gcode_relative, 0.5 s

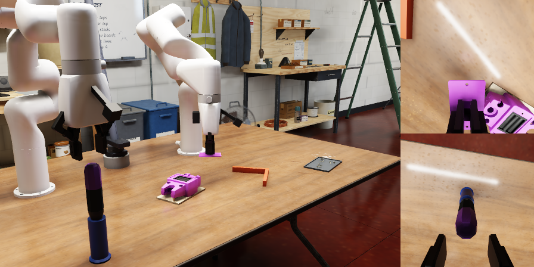R 569 -344 263, 0 0 -100, 15 -99 0, 50. L 392 146 131, 1 0 -100, 75 -67 0, 7. Camera 1303 -649 472, -75 62 -24, 64 77 -2

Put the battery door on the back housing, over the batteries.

T1 G91 G1 X0.0 Y0.0 Z0.0 A0.0 B0.0 C0.0 S50.8
T2 G91 G1 X9.7 Y-106.8 Z-15.9 A0.1 B-0.2 C-26.4 S0.0
